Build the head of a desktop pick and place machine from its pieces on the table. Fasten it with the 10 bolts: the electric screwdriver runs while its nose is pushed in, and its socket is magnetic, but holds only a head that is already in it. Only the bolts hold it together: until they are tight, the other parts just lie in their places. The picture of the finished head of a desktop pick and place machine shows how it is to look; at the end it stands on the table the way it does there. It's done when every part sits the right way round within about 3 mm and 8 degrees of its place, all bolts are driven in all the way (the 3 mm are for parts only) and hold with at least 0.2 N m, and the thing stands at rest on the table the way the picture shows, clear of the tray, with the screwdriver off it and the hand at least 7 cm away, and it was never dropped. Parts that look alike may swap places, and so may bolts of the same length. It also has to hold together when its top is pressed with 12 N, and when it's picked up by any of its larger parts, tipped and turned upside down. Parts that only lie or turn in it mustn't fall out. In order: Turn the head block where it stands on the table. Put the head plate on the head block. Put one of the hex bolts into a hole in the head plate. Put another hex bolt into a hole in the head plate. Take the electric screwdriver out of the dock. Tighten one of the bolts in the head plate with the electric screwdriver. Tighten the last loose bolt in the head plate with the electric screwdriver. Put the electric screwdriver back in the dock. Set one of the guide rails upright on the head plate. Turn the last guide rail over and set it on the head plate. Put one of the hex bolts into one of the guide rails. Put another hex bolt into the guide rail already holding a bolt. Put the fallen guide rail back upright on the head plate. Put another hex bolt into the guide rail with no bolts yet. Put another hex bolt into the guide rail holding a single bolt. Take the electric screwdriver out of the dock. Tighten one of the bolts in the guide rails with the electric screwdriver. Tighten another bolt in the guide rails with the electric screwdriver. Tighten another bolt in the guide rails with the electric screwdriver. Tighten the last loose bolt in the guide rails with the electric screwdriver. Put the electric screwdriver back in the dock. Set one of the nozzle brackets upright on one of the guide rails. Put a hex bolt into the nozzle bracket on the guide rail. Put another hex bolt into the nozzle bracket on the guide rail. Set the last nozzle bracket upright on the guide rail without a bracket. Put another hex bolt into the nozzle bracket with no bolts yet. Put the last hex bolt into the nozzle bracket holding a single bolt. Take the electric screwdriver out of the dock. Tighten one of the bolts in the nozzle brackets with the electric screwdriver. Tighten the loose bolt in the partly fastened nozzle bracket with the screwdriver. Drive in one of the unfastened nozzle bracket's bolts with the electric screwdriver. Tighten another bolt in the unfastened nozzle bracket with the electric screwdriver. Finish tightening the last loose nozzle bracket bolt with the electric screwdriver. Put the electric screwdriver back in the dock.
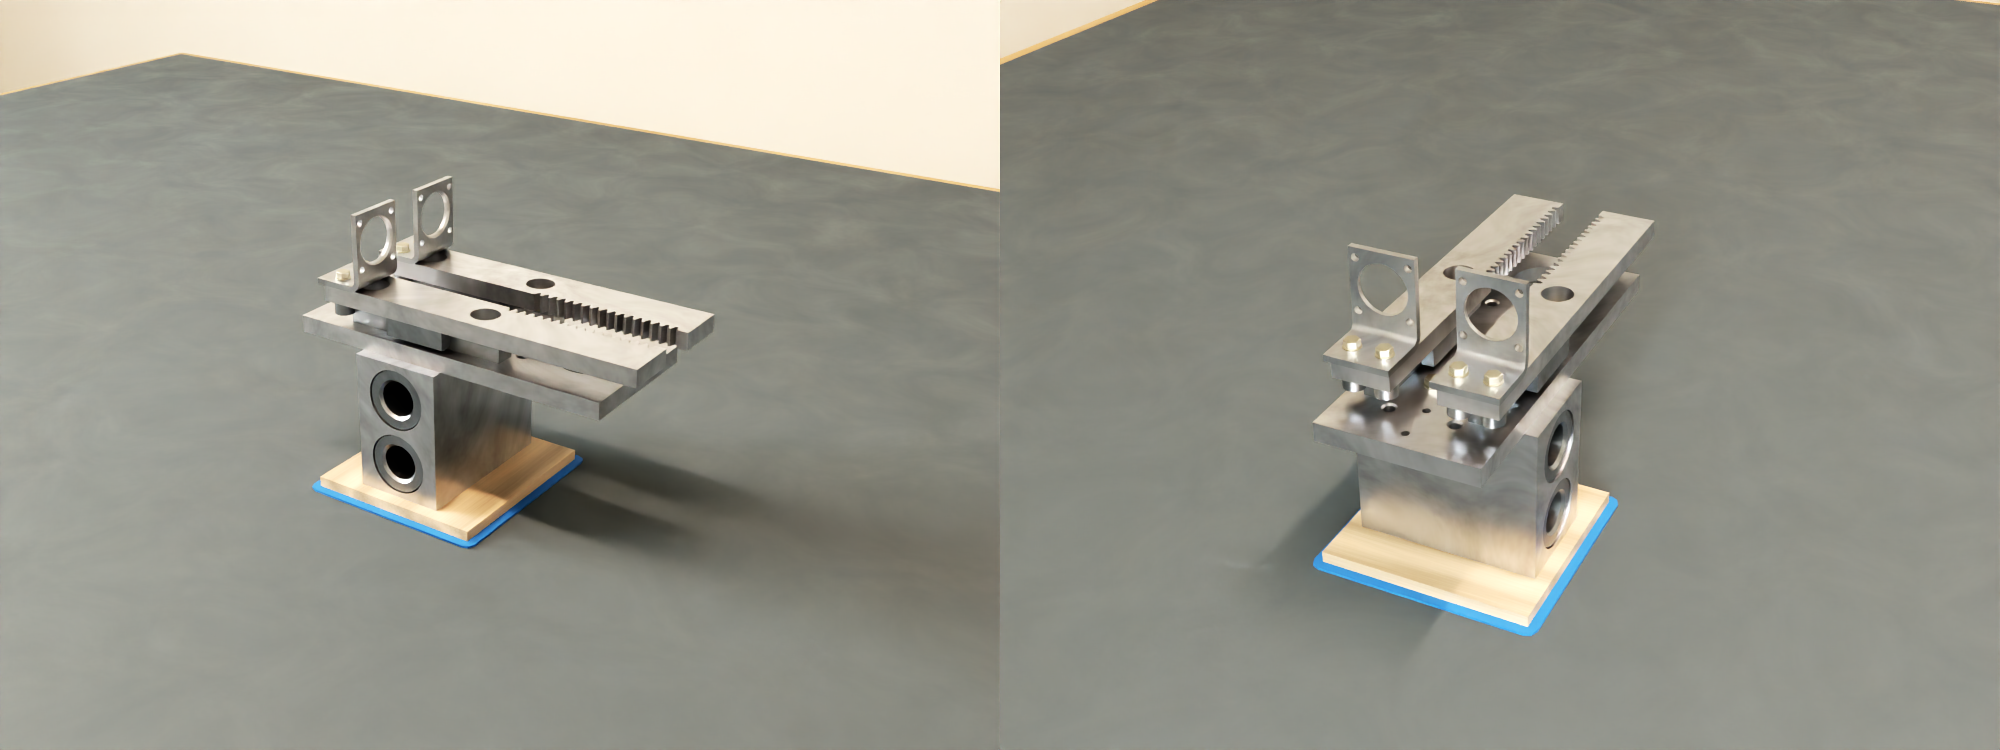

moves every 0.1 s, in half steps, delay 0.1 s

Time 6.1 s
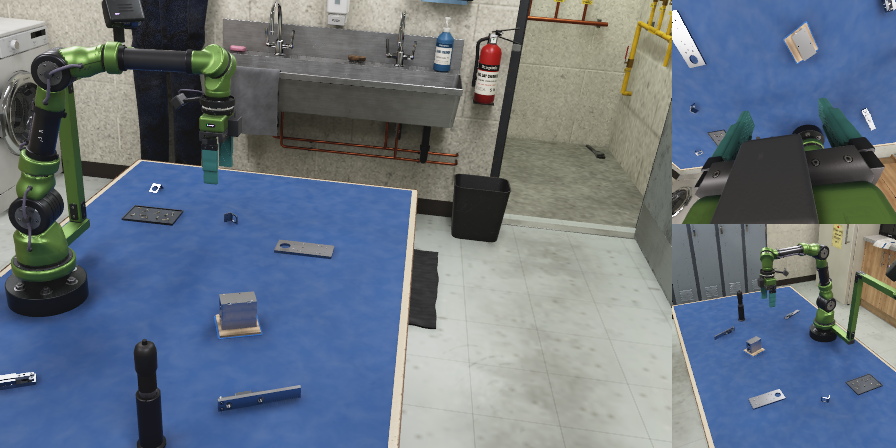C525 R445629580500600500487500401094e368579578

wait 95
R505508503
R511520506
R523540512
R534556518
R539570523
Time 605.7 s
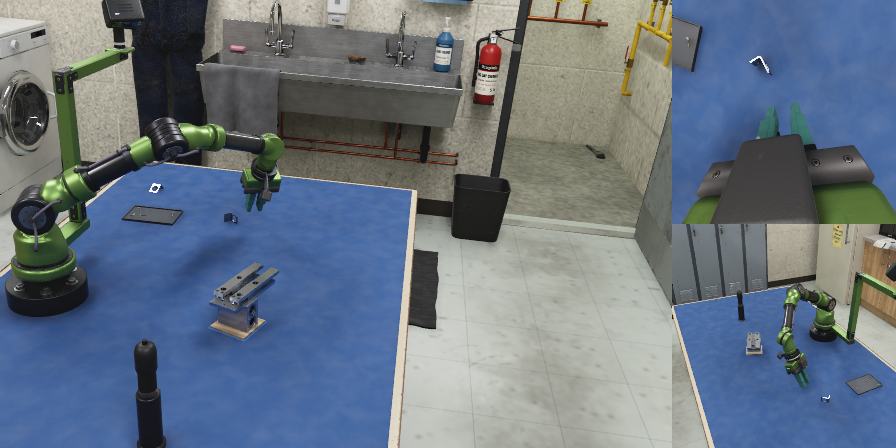C525 R449689677475589537588504548020e415618598

R431512571512464500500
R449524551510474500500
R469534531506484501500
R486530513504492499500
R495518505
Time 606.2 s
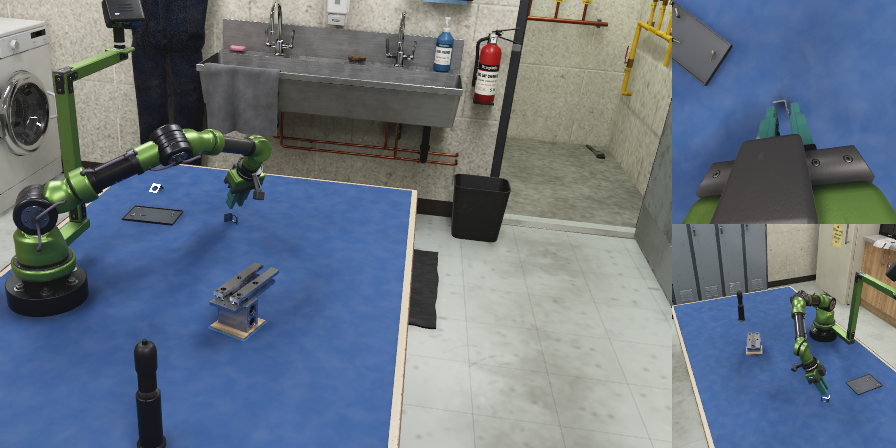C525 R437695689467587537575500566020e415623605

hold
R502502500
hold
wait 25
R502502500
R505512497
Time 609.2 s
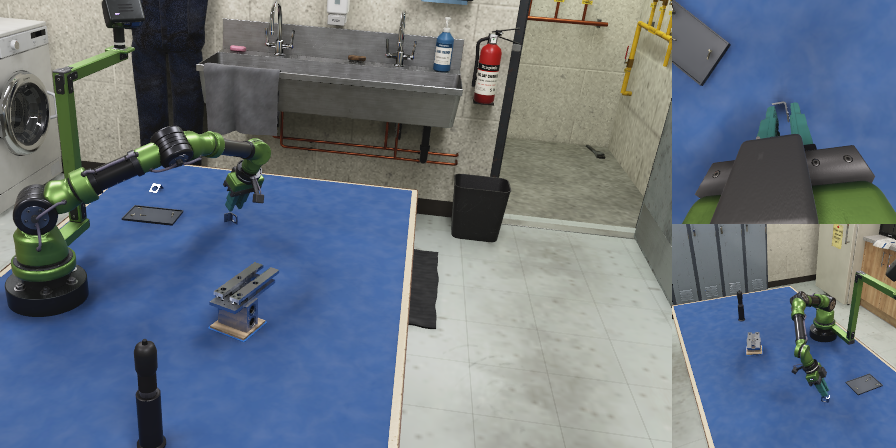C525 R437696689468587538575499566020e416625605

R507520496
R506524499
R502522500
R500520498
R500518498
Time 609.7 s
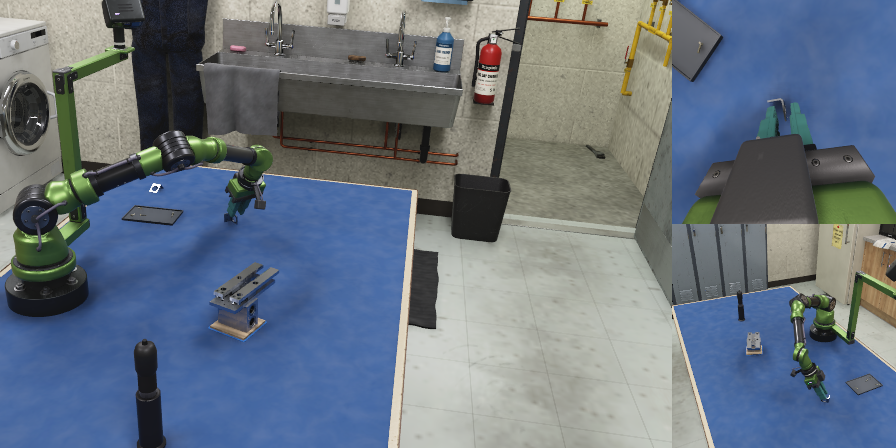C525 R438701689467587538575499566020e417628605

R500518500
R500516500
R500510500
R500506500
hold
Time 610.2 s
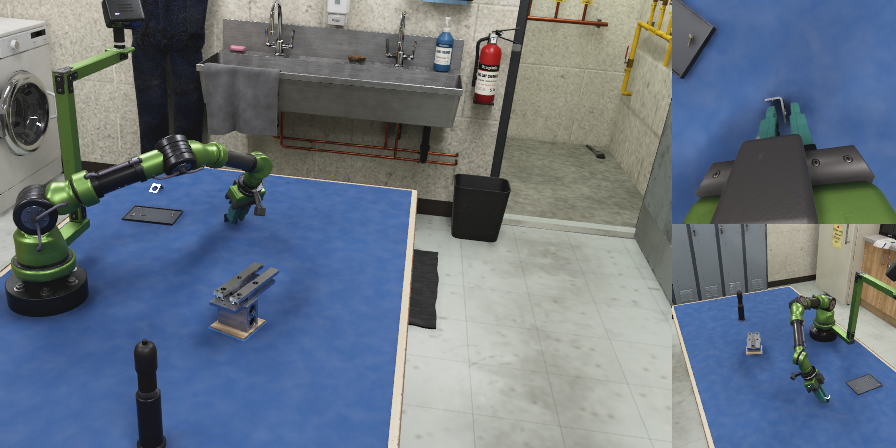C525 R438705689467587538575499566020e418630605

hold
R500500500500500500480
hold
hold
hold
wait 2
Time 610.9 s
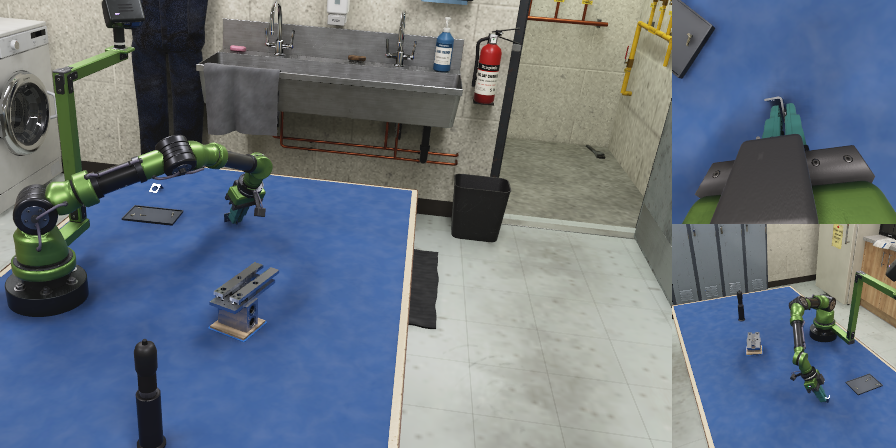C525 R438706689467587538575499566002e418630605

hold
hold
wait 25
R500494500
R500482500
R504470489494500499500
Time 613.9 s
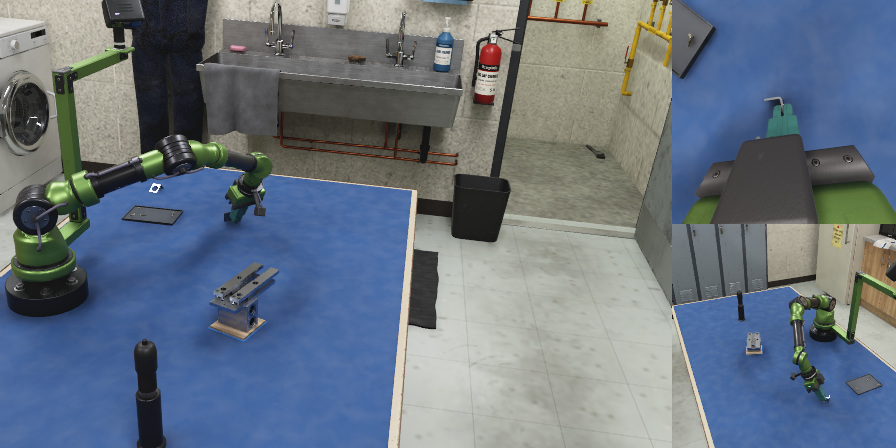C525 R438704689468587538575499566002e417629605

R508464468481500496500
R513466442467502488500e480456502
R517478413452502483500
R523488393443502479500
R527492390440504477500
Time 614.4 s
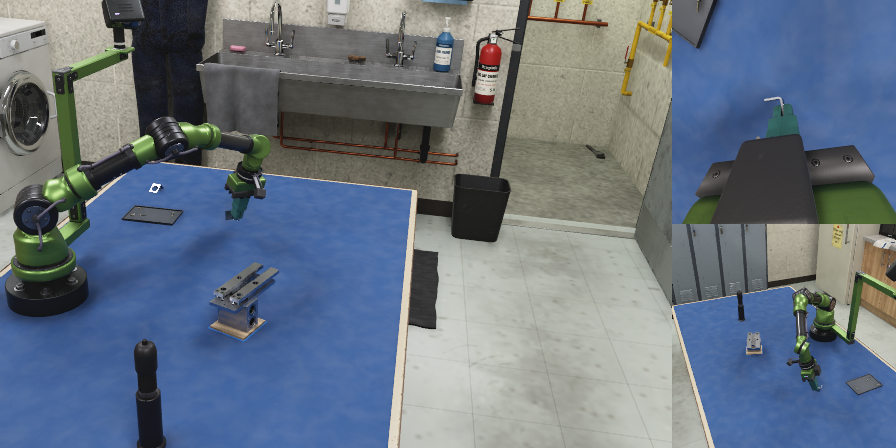C525 R442697671479598507577512563002e411617607

R533494393442504475500
R538494396443504471500
R542492398445506468500
R545490399446508466500
R548490403447508462500
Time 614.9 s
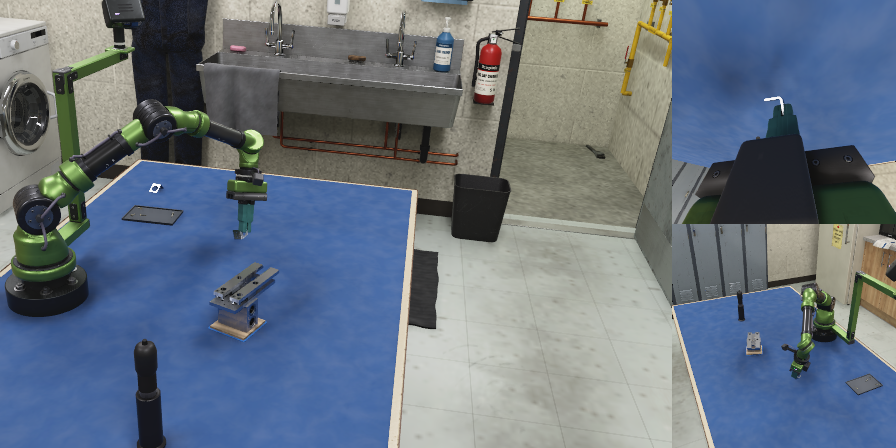C525 R453695643504590457585519549002e404612613

R549490408449506459500
R548492417450504457500
R546492423454504456500
R540498435461504461500
R527518454472502473500
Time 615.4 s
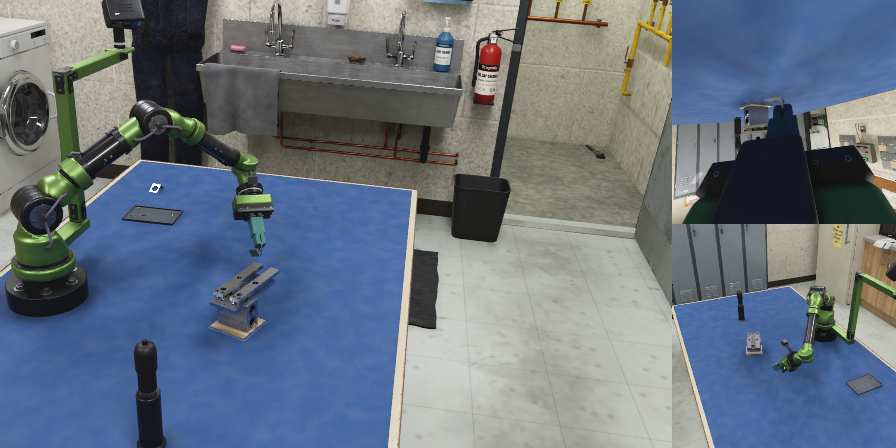C525 R464692622528561426592505539002e401614619

R515536474485502485500
R507542486
R501536496e514524499
R498526498
R500516498
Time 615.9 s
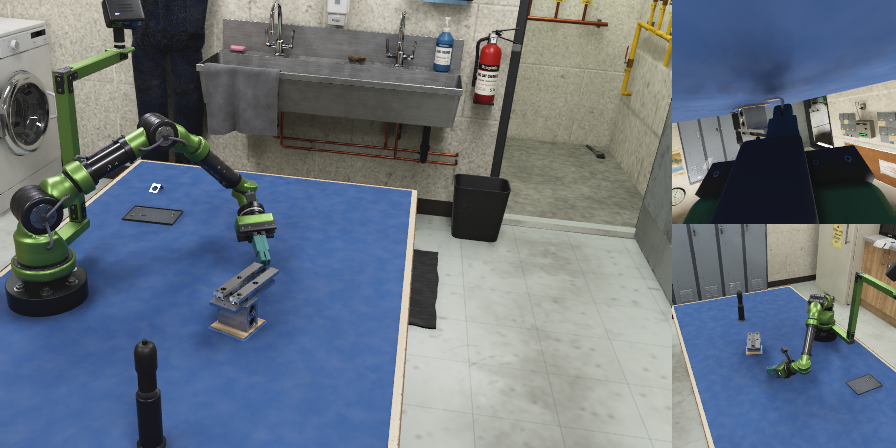C525 R467702617533550420593500538002e404623623

R500510500
R500506500
R500504500
hold
R500504500500500500500
hold
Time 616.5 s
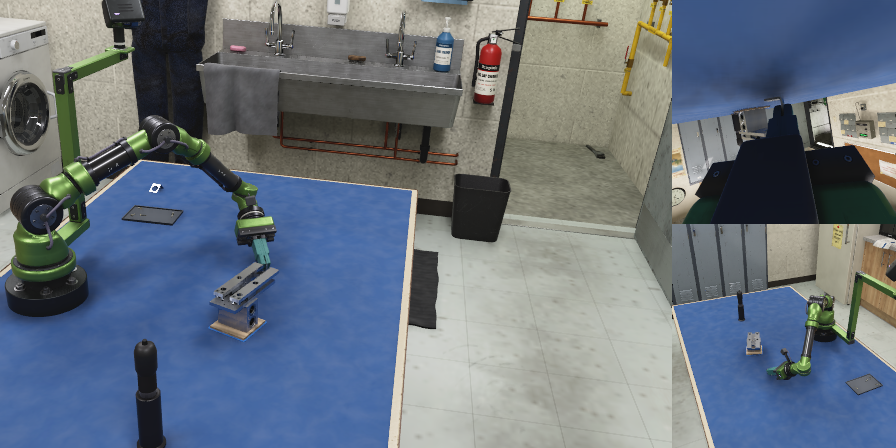C525 R467703617533550420593500538002e404624623

hold
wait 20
R500502500
R502498500
hold
hold
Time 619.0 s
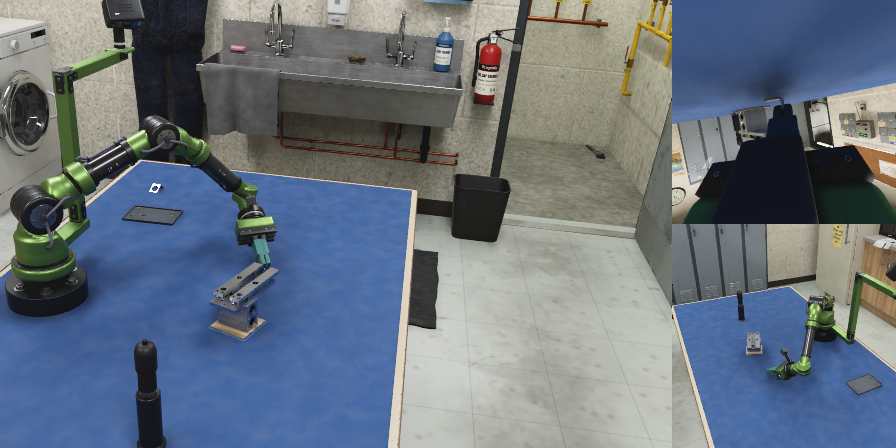C525 R468703617533550420593500538002e404624623

R500498500500500500514
R500498500500500500508
hold
hold
hold
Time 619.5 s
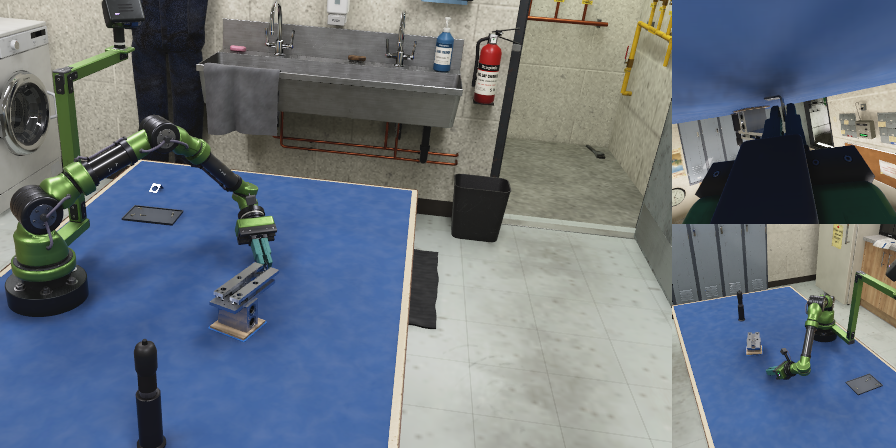C525 R468702617533550420593500538010e404623623

hold
R500494500
R500482500
R500468500
R500452500
R495450495508510498500
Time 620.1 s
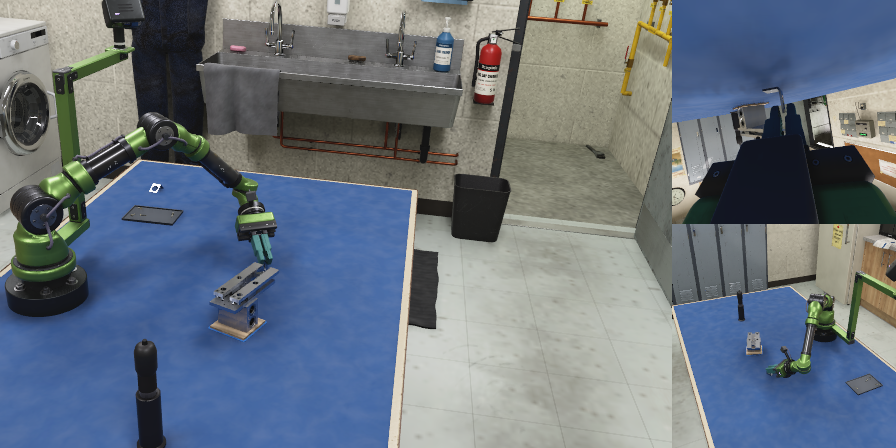C525 R468697617533550420593500538010e402619622

R489462488523526493500
R486480482536538489500
R484494483542546487500
R487502484544548487528
R490504490544550485500
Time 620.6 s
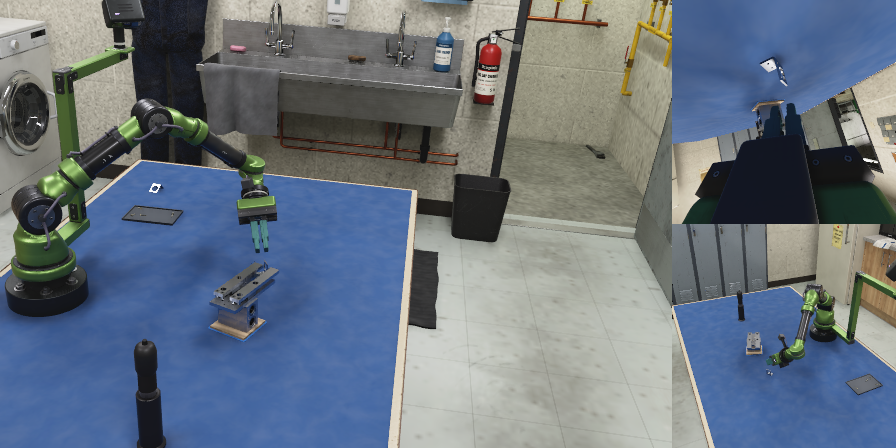C525 R464691613515570430599485506010e404610611

R491504496542552485500
R494504501540552486500
R497504505540552486500
R500502508540554486500
R504500511538554486500
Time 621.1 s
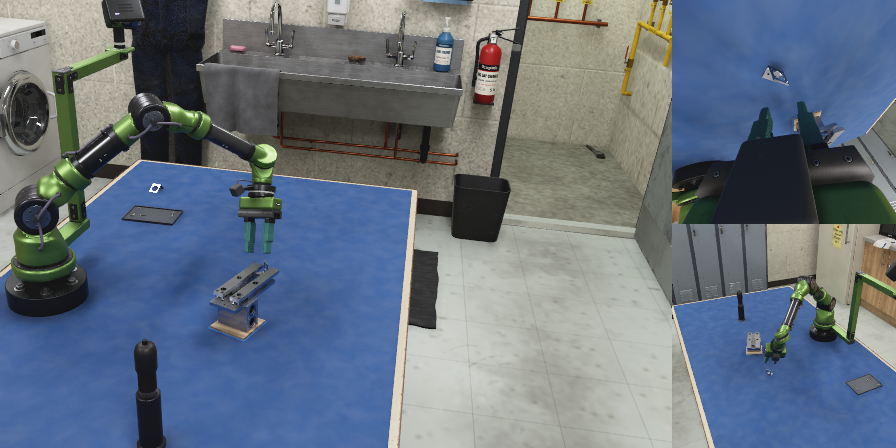C525 R463692613499591459585480452038e405604598

R509498513536554487500
R513496512536554487500e501486453
R517494511534554487500
R514504509529544490500
R510520508519530494500
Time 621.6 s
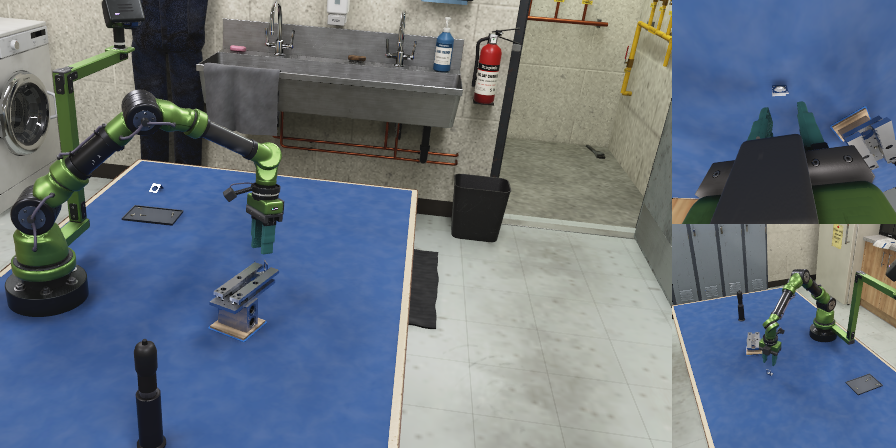C525 R466691616498600493548494413038e404601587

R507526505511518496500
R504522501
R502512500
R500504498
hold
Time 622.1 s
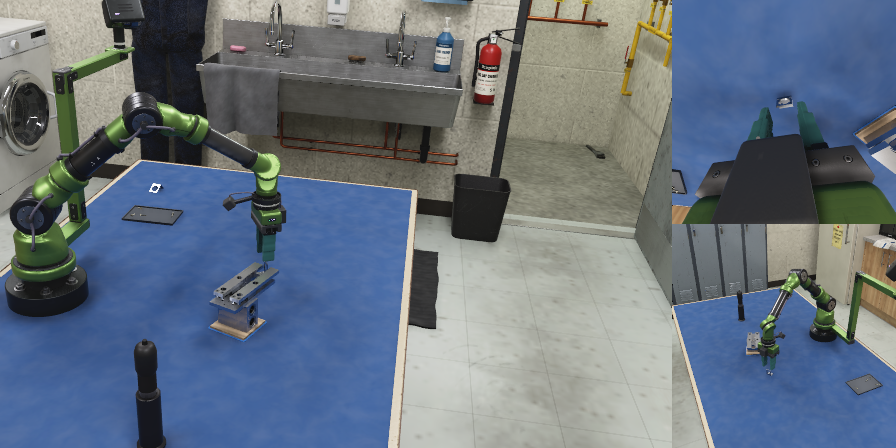C525 R467696617500600500538500407038e406602586

hold
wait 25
R502506500
R502516502
R502520502498502500500
R502518502
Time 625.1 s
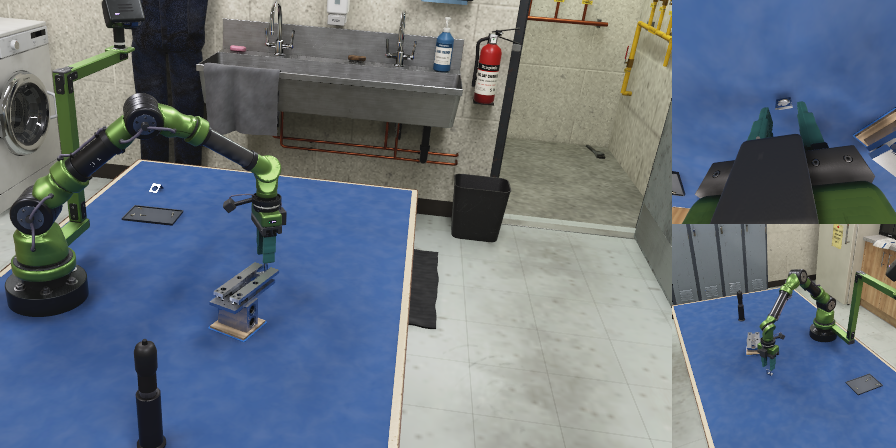C525 R467697617500600500538500408038e406602586

R502518502
R502520500
R500516500
R500510500
R500506500
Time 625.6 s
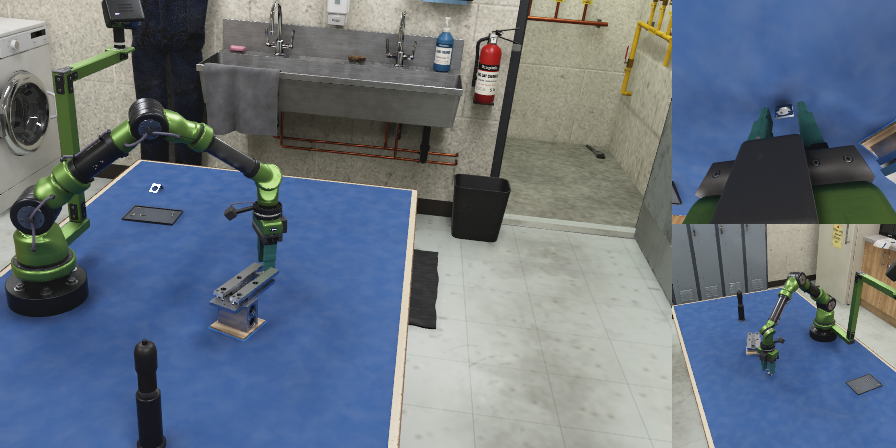C525 R468702617500600499537499407038e409605587

hold
hold
R500500500500500500462
hold
hold
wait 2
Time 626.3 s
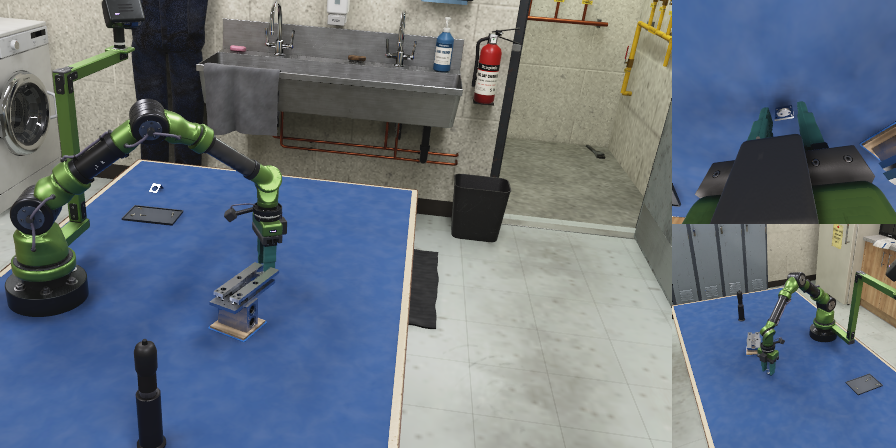C525 R468703617500600499537499407028e409605587

hold
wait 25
R500490498
R500476498
R500454492500498502500
R500436480500494502500
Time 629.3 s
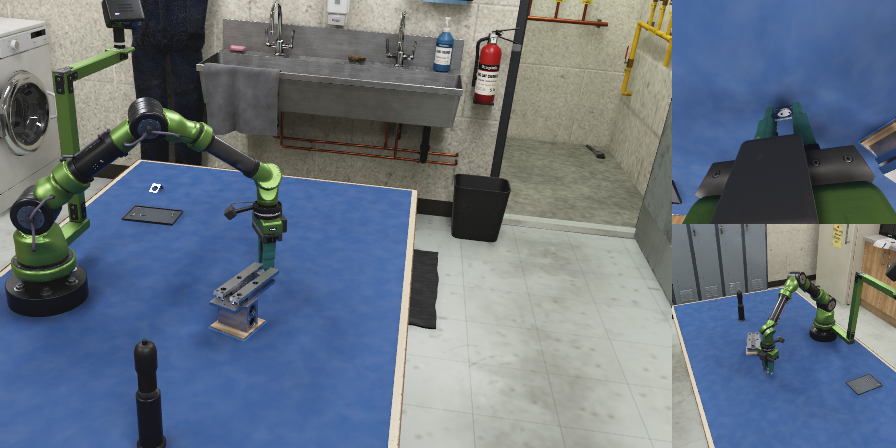C525 R468699617500600499537499407025e407603586

R503426463500488500500
R504424448498482500500
R504426438498478500500
R503430432498478500500
R503444426498476502500
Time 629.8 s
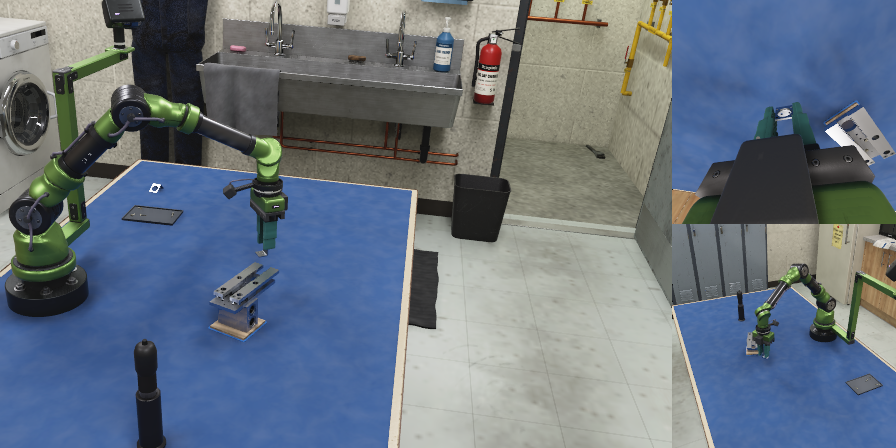C525 R469679604500600498551499414025e399595579

R502460418500472502500
R498474411500470502500
R491484406500468500500
R486490403500466500500
R482492404500468500500
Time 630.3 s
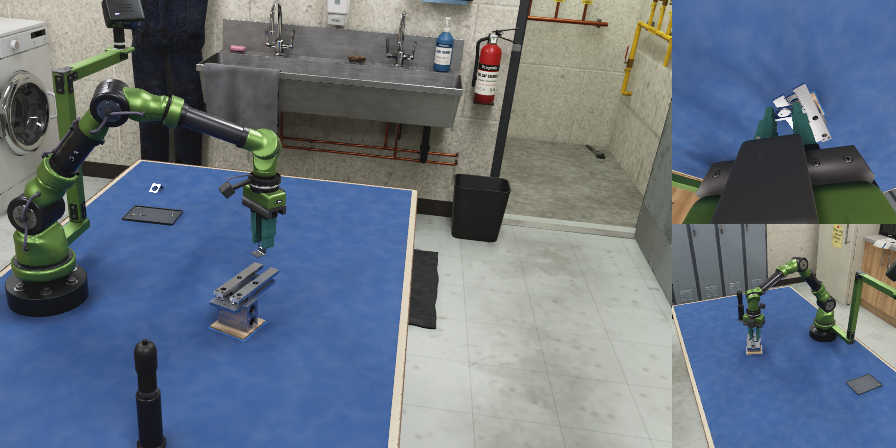C525 R468671583500600499570499429025e395592571

R479498408502468500500
R479504415502470500500
R483518436500478500500
R490532463500486500500
R496530482
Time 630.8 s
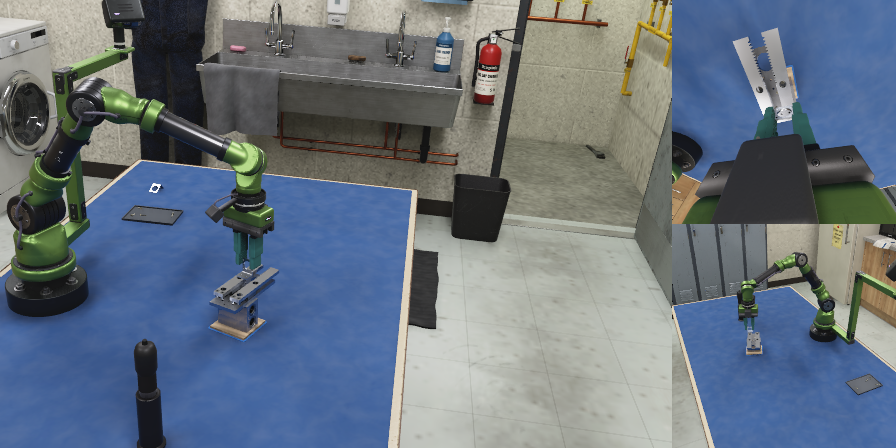C525 R463672560501600500587499451025e389590562

R501516494500498500500
R500506500
R500502502
hold
hold
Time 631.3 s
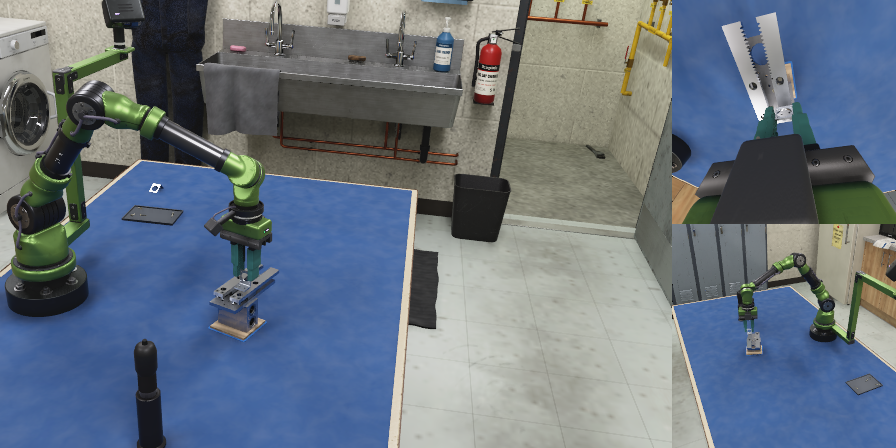C525 R463676558500600500588500453025e390591561

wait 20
R498500498
R494502489
R490504482
R487506478
R490506480
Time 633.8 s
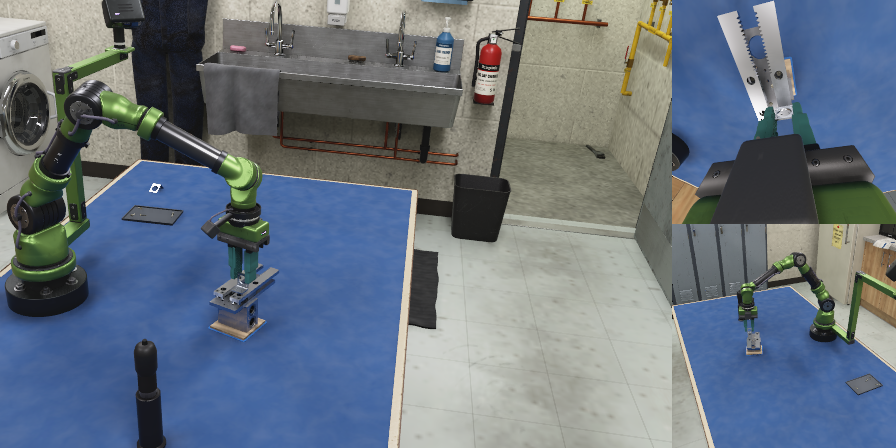C525 R461677554500600500588500453025e389590560

R495508487
R499508496
R500506500
R500504502
R500504502
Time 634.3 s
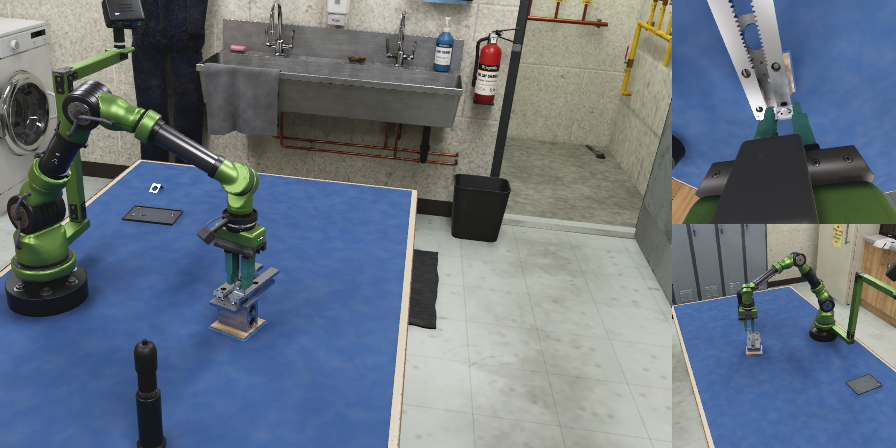C525 R460679553500600500588500453025e389590559

hold
R500502500
hold
hold
R500502500
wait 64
R500502500500500500515
R500502500500500500503
R500498500
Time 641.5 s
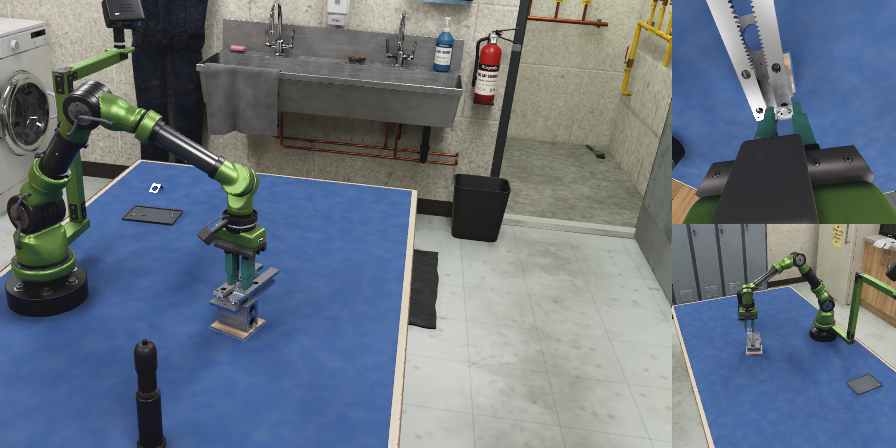C525 R460679553500600500588500453025e389590559

R500486500
R500466502
R500448502
R502452520
R506482558498500502500
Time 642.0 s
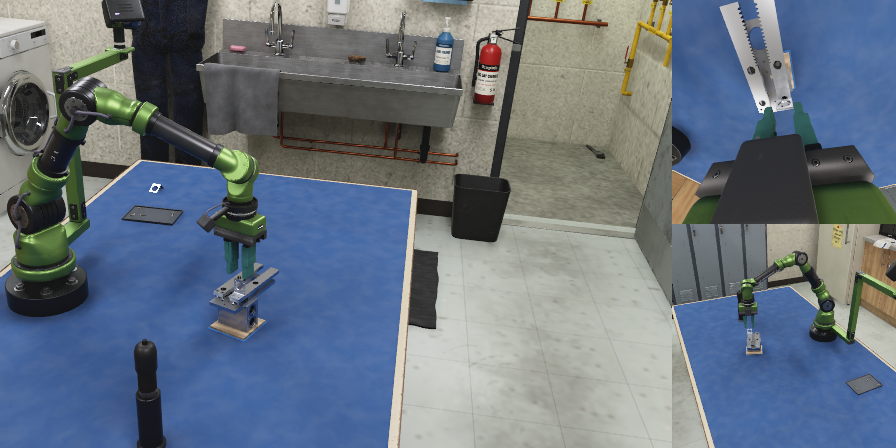C525 R460671553501600500588499453028e387589560

R506510589499498504500
R506522601501498506500
R505526603501498504494
R500528602499498504500
R494526601499498504500e521510524
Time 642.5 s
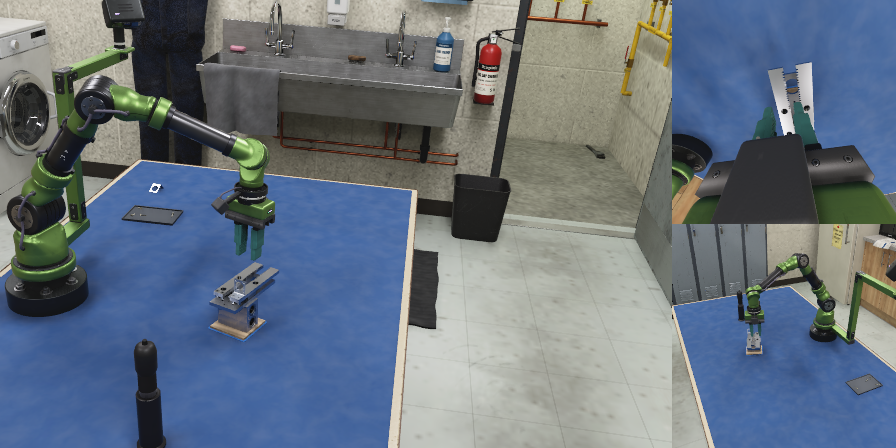C525 R462674578497600499589503455028e391590567

R485522599501498504505
R477520599501498504500
R476518601
R476518601498498502500
R473516597499498504500
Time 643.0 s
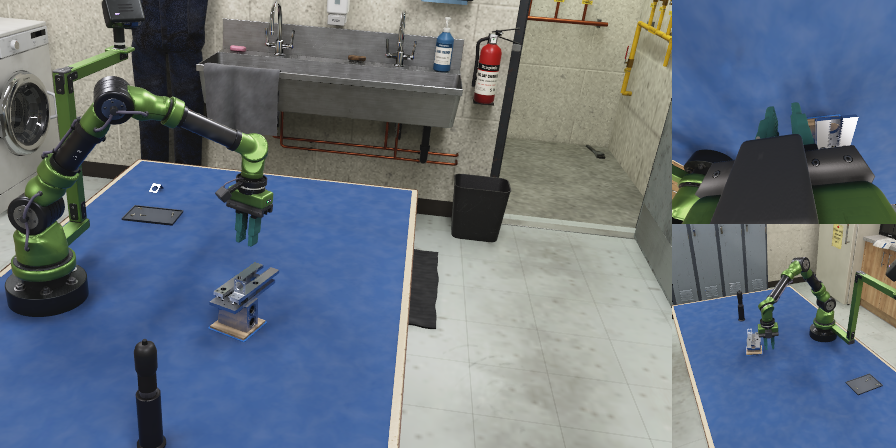C525 R457680606494600499590505456022e395592575

R468514592
R461516591500498502500
R454520593498496502500
R447520592498498502500
R443520589498498502500
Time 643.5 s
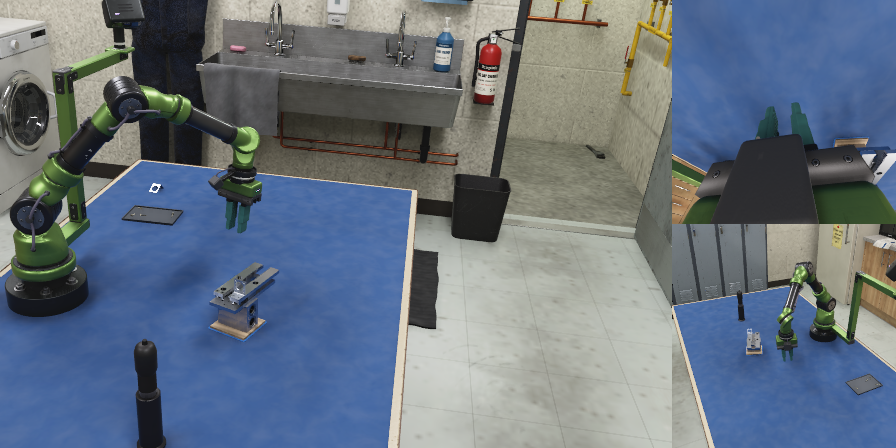C525 R445685634491600497590507458022e398595589

R438520586499498504500
R433516583
R430512575500498502500
R424512570
R424512568498498502500
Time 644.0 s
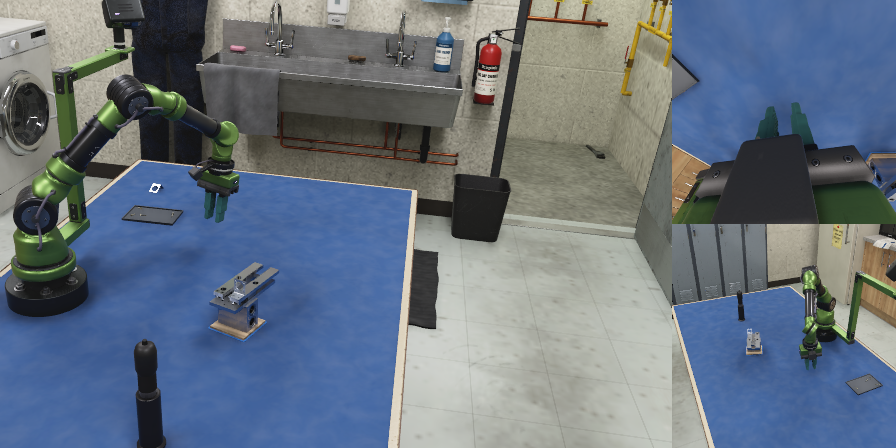C525 R426690656488599496591509459022e396596600

R423512565498496502500
R420512559498498502500
R417514554498498502500
R414514550
R410512549500498502500
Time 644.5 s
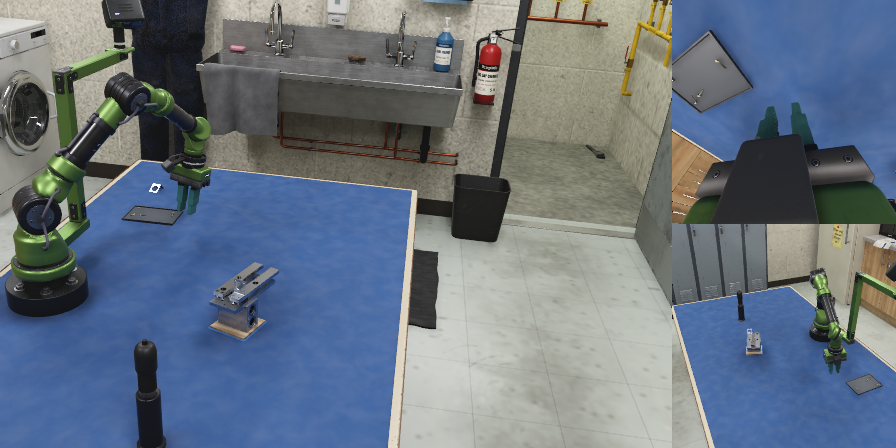C525 R403693671487599493592510461022e391598611

R405512546498498502500
R402512540498498502500
R401512534498498502500
R402512528499498504500e481508528
R405512523e495516526
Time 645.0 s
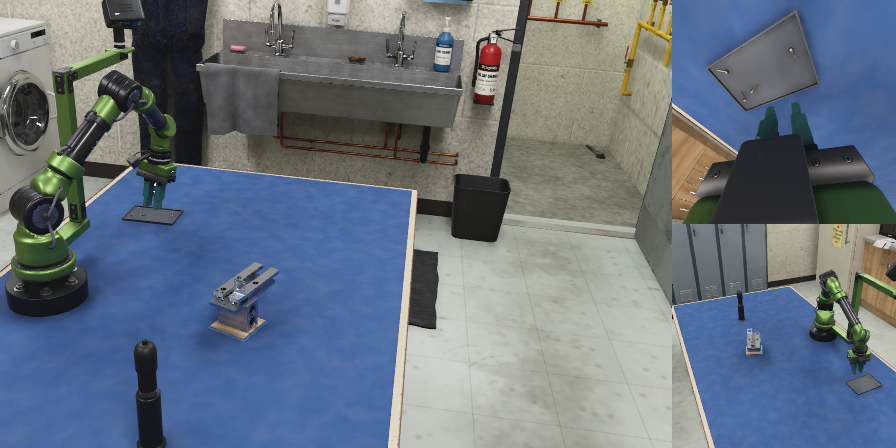C525 R377697682484598491592511463022e384600620

R419518523e507524523
R444528517500498502500e515532523
R472530512
R491522506e515522511
R498512500
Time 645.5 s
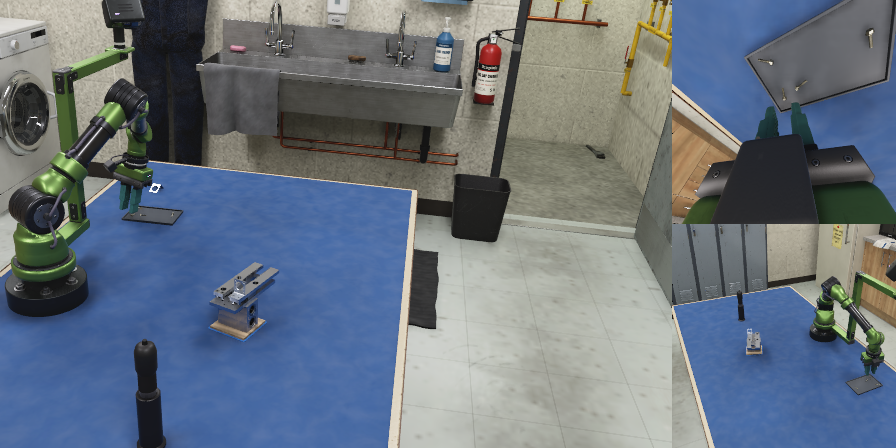C525 R364703686483598491592512464022e386605625

hold
hold
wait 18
R500500500500500500489
R500504500
R502510498
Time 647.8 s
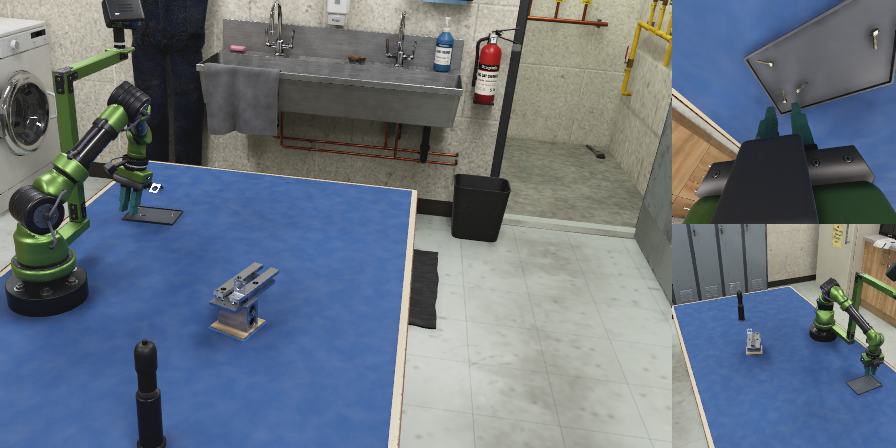C525 R364704686483598491592512463022e388607626

R504512497
R504510499500498500500
R502508500
R500508500
R500506500
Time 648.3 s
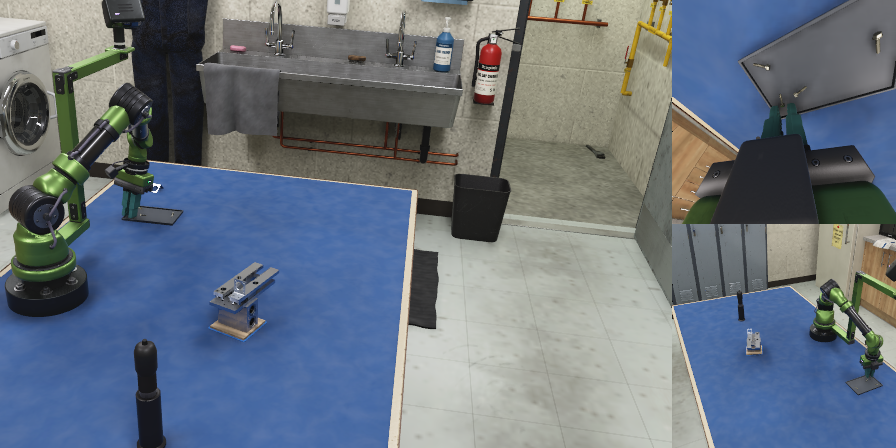C525 R364706685483598491593512464011e388608627

hold
R500502502500500500489
hold
hold
R500502500
hold
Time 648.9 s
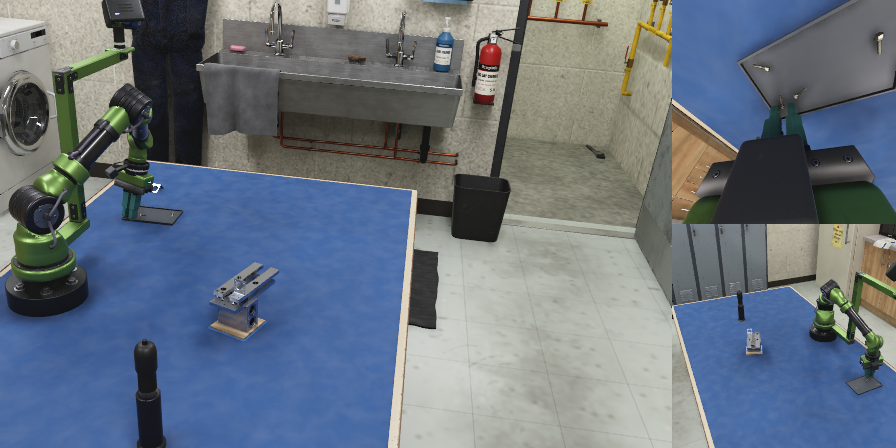C525 R365707685484598491593512464007e388608627

hold
hold
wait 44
R500498500
R500484498
R509472492496508503500
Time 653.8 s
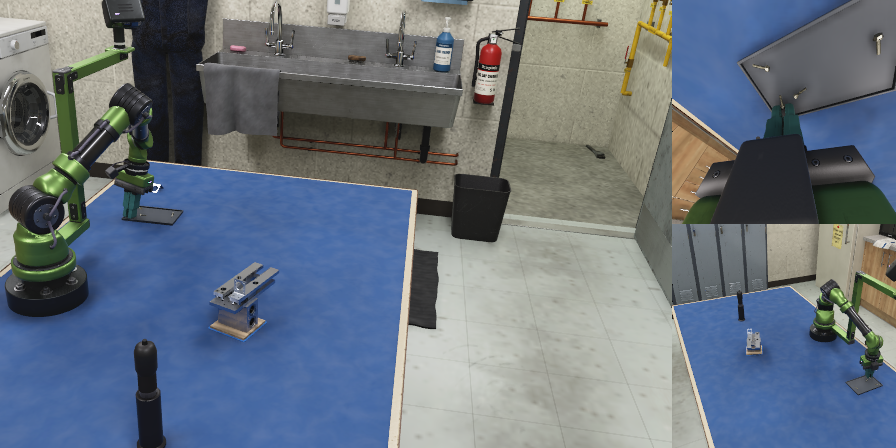C525 R364705685483598491593512464006e388607626

R534470475490524510500
R557474460485538515500
R565482448482548520500e549500449
R568488441480554524500
R568490443483556526500
